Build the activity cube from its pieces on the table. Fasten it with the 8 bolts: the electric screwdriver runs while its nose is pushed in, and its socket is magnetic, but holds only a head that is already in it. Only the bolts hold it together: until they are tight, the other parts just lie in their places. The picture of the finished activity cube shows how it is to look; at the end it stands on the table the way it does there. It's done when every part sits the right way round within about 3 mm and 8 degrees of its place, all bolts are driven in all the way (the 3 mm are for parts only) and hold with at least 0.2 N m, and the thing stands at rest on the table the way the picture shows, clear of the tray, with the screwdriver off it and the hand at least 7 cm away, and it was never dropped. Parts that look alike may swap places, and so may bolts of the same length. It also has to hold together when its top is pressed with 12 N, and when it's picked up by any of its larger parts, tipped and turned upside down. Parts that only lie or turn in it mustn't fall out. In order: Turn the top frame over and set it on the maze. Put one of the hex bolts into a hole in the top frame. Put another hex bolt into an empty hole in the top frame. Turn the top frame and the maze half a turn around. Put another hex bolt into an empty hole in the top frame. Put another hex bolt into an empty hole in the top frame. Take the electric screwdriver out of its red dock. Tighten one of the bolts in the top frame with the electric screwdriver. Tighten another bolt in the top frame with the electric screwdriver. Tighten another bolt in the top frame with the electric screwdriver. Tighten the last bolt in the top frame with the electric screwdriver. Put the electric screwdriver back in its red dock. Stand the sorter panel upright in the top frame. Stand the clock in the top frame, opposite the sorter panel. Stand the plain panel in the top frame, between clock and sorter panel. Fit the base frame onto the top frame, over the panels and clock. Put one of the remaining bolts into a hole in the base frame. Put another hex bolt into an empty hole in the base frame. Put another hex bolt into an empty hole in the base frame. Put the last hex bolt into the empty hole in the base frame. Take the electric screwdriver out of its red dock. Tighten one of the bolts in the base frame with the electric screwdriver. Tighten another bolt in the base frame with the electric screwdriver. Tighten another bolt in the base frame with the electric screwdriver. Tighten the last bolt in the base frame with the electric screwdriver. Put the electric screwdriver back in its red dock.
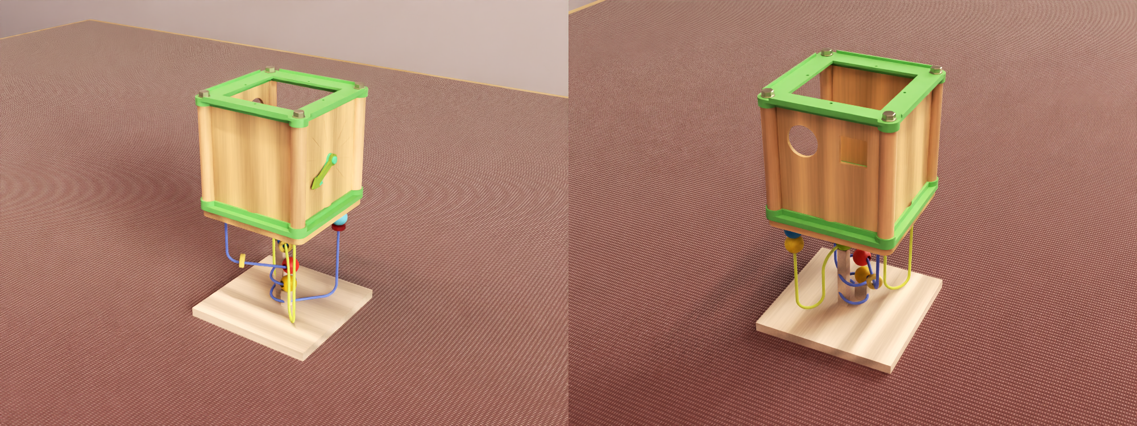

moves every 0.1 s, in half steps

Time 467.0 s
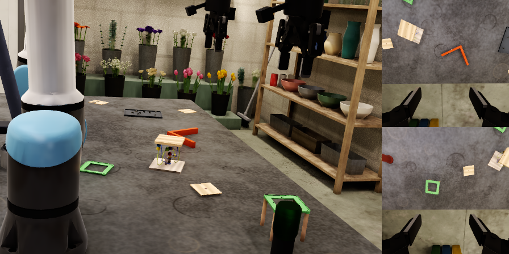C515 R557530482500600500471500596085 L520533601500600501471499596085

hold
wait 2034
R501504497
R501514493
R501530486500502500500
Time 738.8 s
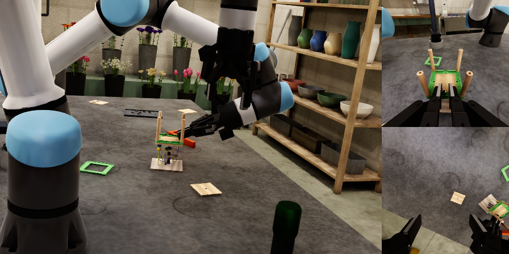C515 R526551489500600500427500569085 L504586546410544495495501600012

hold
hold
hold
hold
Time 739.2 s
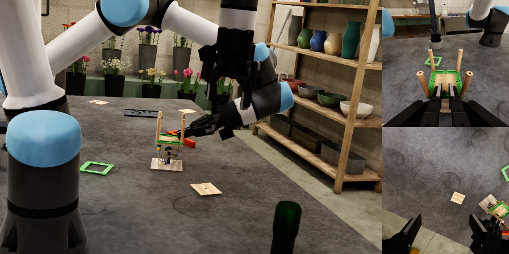C515 R526551489500600500427500569085 L504586546410544495495501600012

hold
hold
hold
hold
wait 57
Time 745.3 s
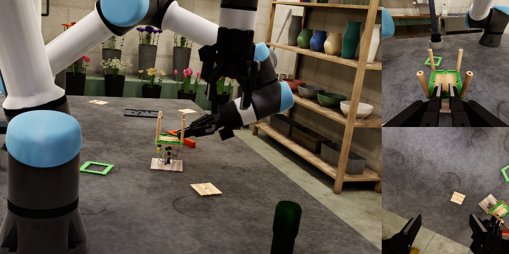C515 R526551489500600500427500569085 L504586546410544495495501600012

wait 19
L502500499
L504496500
L512490501501500497500
L522482502
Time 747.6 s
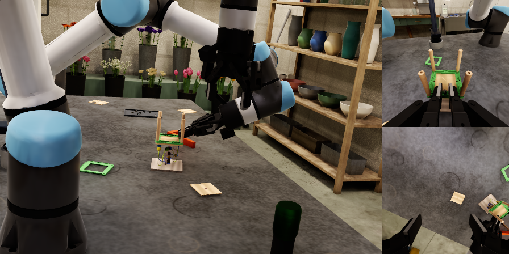C515 R526551489500600500427500569085 L505585546411545496495501600012

L533476503503500496500
L541472505503500494500
L541470517504498491500
L534472538505498488500
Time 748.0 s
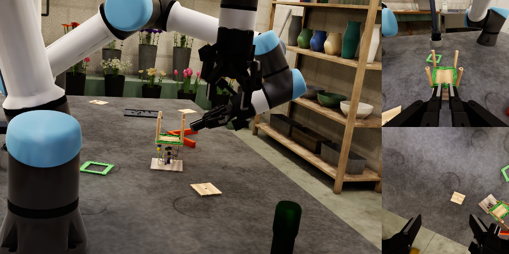C515 R526551489500600500427500569085 L513579548413549496495499600012

L522480561506498486504
L510488581507498483500
L498496597506498481500
L489498601506498481500
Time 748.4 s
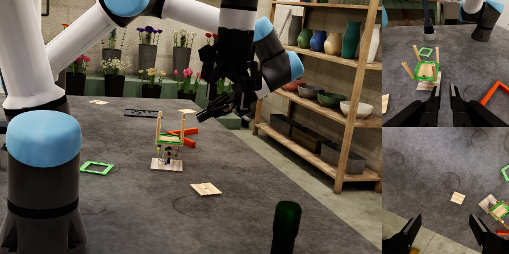C515 R526551489500600500427500569085 L516577565419559497493495600016

L484498602507496480500
L480500602506496478500
L475500597506498478500
L473502601506498478500
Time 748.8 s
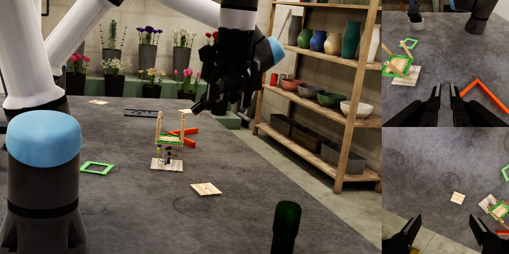C515 R526551489500600500427500569085 L511577587429570497489493599016

L470504596506496478505
L467506595506496478500
L464508594506496478496
L462510598506496478500
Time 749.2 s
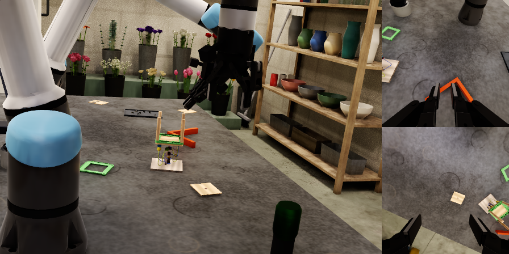C515 R526551489500600500427500569085 L506578605438579497485491598021

L461510596506496478500
L457510594506496478500
L452510592506496478500
L448512589504496478500
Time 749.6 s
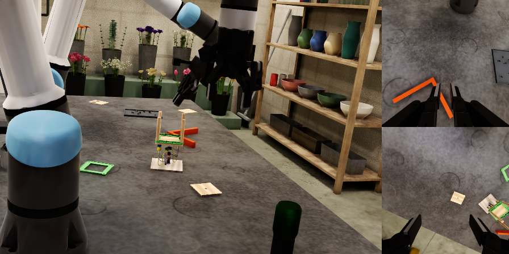C515 R526551489500600500427500569085 L495581628453588498478491597019

L447512588505496479503
L446512586505496479500
L444514582505494479500
L441516580505494479500
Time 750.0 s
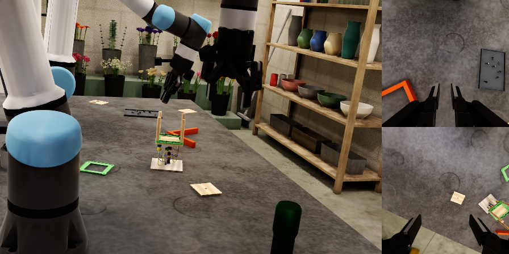C515 R526551489500600500427500569085 L483584647467594498473493596022

L437518577505496479500
L433518577505496479500
L430518576506494481503
L430516576506494481500
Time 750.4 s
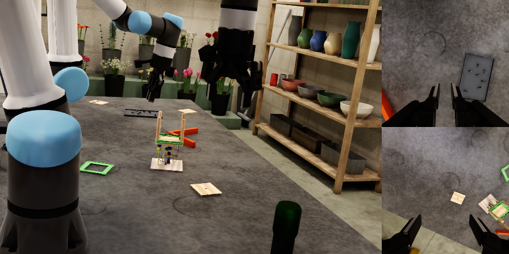C515 R526551489500600500427500569085 L469588664482598499468495595022

L429518575505494479504
L431520567503494480500
L440524553503496485500
L452532542503498489500
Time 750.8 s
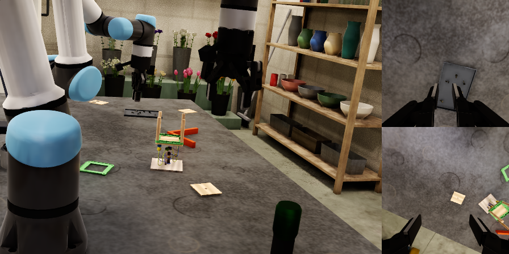C515 R526551489500600500427500569085 L455593678496600499463499593026

L468538529502498492500
L485542515
L495538507
L498528501
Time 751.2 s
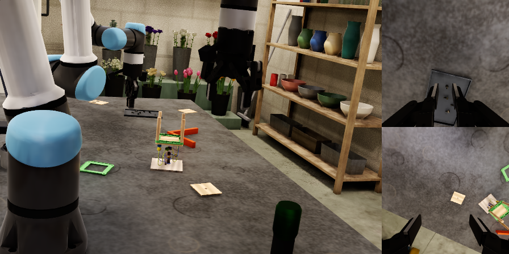C515 R526551489500600500427500569085 L450601682500600500462500593026

L502516499
L502506499
hold
hold
hold
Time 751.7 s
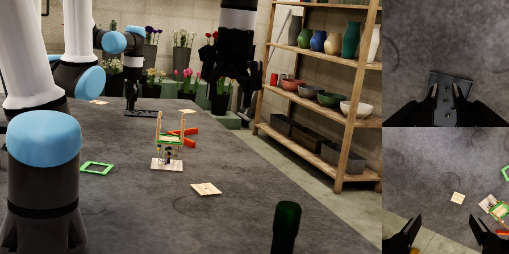C515 R526551489500600500427500569085 L450603682499600500462500593026

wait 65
L500500500500500500493
hold
L499502503500500500491
L499506503
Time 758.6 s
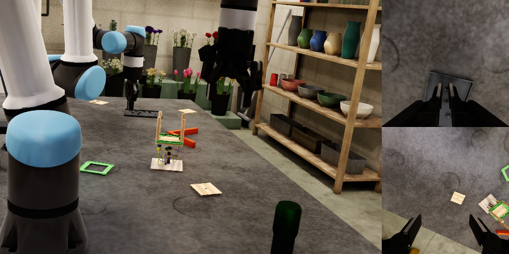C515 R526551489500600500427500569085 L450603682499600500462500593013

L499508503
L499508503
L499508503
L501508502
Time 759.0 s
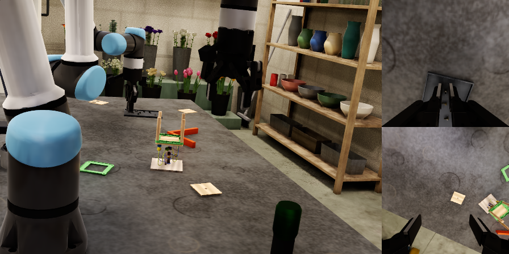C515 R526551489500600500427500569085 L450605683499600500462500593012

L500508500
hold
hold
hold
L502500499500500500488
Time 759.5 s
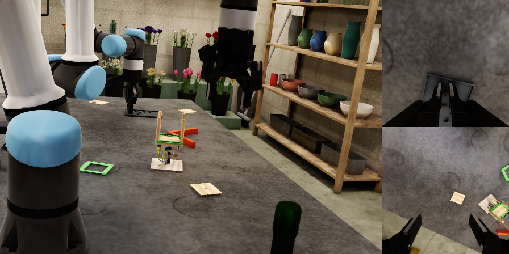C515 R526551489500600500427500569085 L450606683499600500462500593012

hold
L500500500
hold
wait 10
L500498500
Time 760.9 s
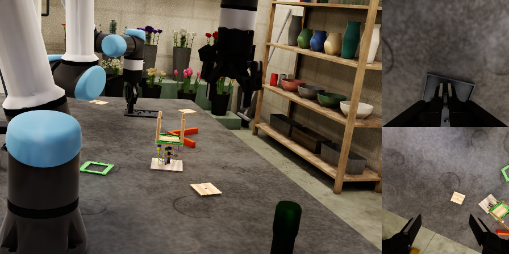C515 R526551489500600500427500569085 L450606683499600500462500593006

L500492500
L501482497
L504470491497496499500
L509464479493492499500
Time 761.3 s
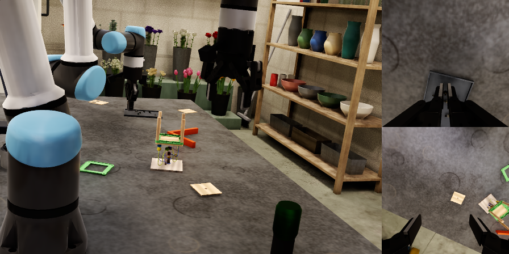C515 R526551489500600500427500569085 L451602682500600500461500592006

L517458459487488500500
L524458439482482501500
L532460421476474502500
L539464408471470502500
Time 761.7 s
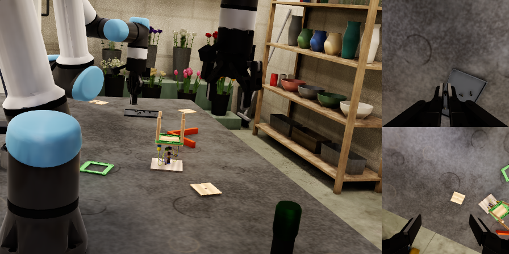C515 R526551489500600500427500569085 L455594670500599488449510585006

L540466401469470505500
L541468399467470506500
L542472400467470506500
L541474403468470508500
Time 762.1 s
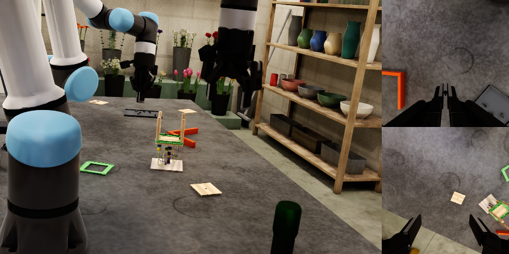C515 R526551489500600500427500569085 L464587648500595468431523568006

L541474403468472508500
L540476401467472511500
L541478399466472514500
L542478398467472515500
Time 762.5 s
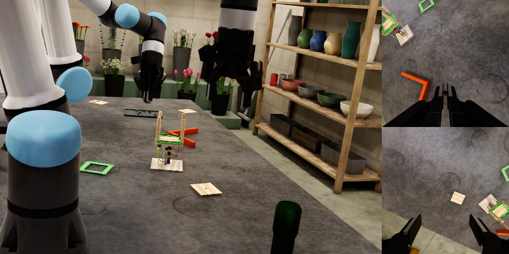C515 R526551489500600500427500569085 L472582627501586449416528547006

L542478398467474515500
L539482399467474515500
L541484399468474517500
L541484399469476519500
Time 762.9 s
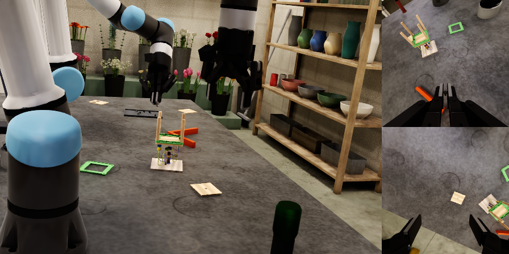C515 R526551489500600500427500569085 L481577605502574432406524524006

L539486399468478520500
L535488401468478520500
L536490403468480522500
L535496404470482521500
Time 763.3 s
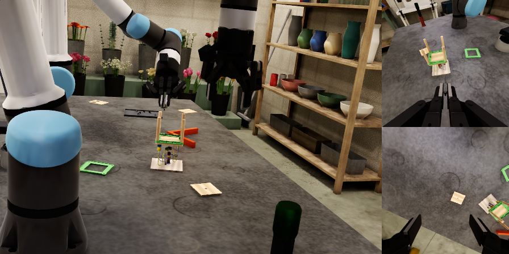C515 R526551489500600500427500569085 L489575583502558419401511505006

L531504410474486519500
L524514419480488513500
L518524431488492507500
L509530445492496502500
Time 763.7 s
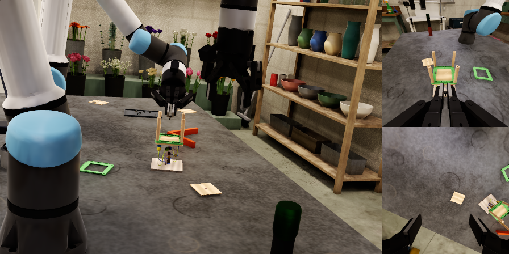C515 R526551489500600500427500569085 L494577566503547412400500497006

L503532455
L500528462
L499520473500498500500
L501512486
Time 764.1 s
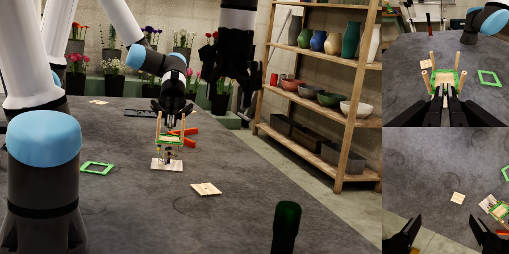C515 R526551489500600500427500569085 L495583558503546411400499496006

L501506493
hold
L500502500
hold
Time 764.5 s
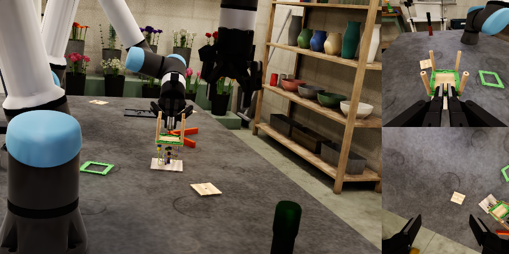C515 R526551489500600500427500569085 L495584557504546411400500496006

hold
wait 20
L501500497
hold
L502502495
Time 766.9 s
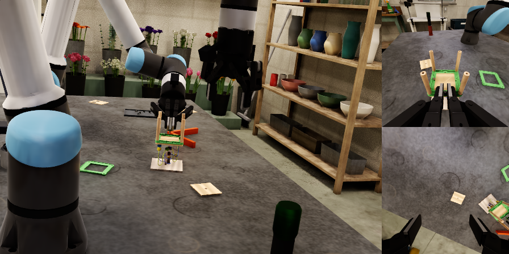C515 R526551489500600500427500569085 L495584556504546411400500496006

L504502491
L504504491
L502506495
L500506496
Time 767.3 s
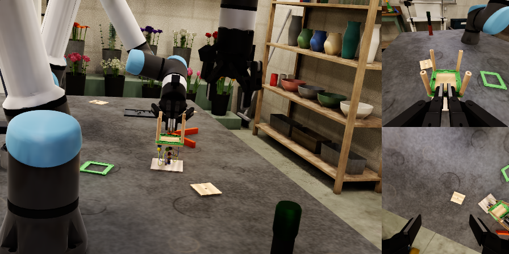C515 R526551489500600500427500569085 L496585555503546411400499496006

L500504496
hold
hold
hold
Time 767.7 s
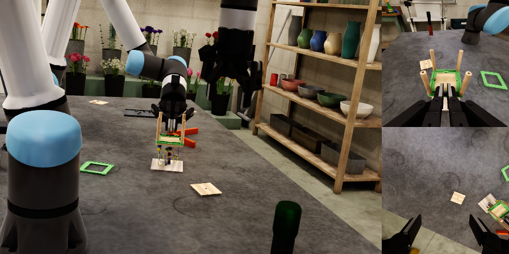C515 R526551489500600500427500569085 L496585555504546411400500496006

hold
hold
hold
L499504498499504503500
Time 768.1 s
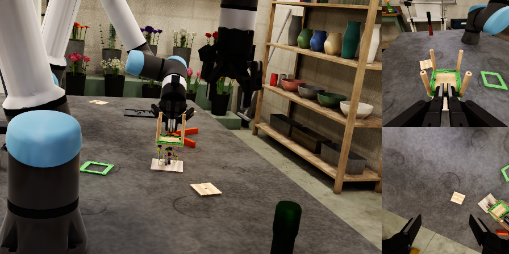C515 R526551489500600500427500569085 L496585555504546411400500496006

L501504497500510504500
L501502497500508504500
hold
hold
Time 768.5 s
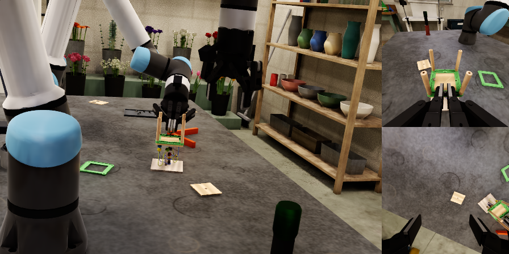C515 R526551489500600500427500569085 L496585555499546411400497500006

L499504498
hold
L498504496
L498502496
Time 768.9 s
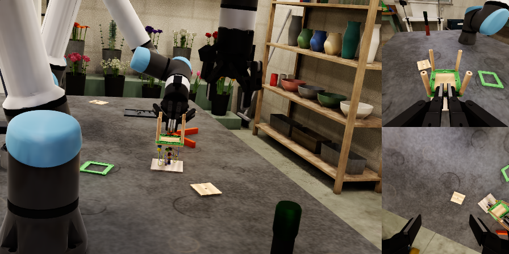C515 R526551489500600500427500569085 L496585555499545411400497500006

hold
L500502496
L500502496
hold
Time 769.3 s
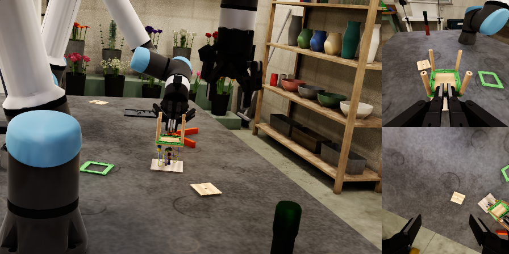C515 R526551489500600500427500569085 L496585554499546411400497500006

L500502496
hold
hold
hold
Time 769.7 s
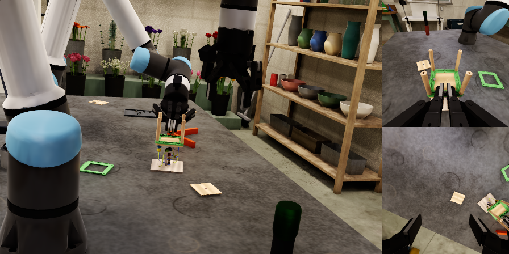C515 R526551489500600500427500569085 L496585554499546411400497500006

L500504500
L500502500
hold
hold
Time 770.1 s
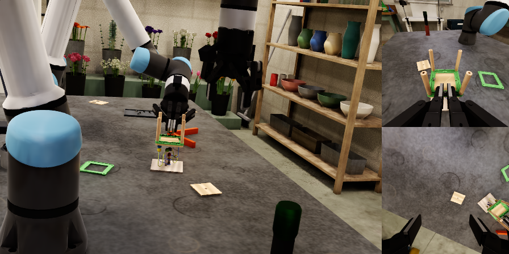C515 R526551489500600500427500569085 L496585554499545411400497500006

L498502501
hold
hold
hold
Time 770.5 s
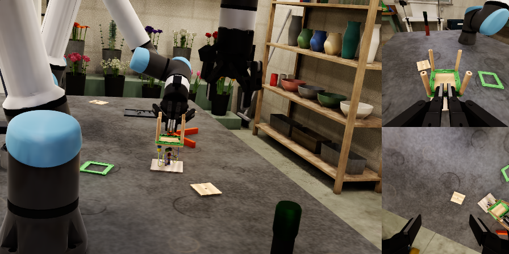C515 R526551489500600500427500569085 L496585554499545411400497500006

hold
hold
hold
hold
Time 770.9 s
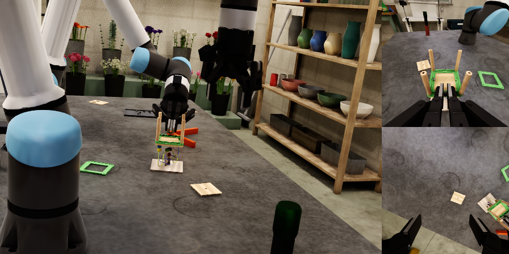C515 R526551489500600500427500569085 L495585554499545411400497500006

hold
hold
hold
hold
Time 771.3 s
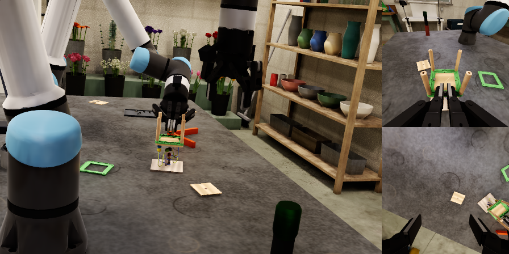C515 R526551489500600500427500569085 L495585554499545411400497500006

hold
hold
hold
hold
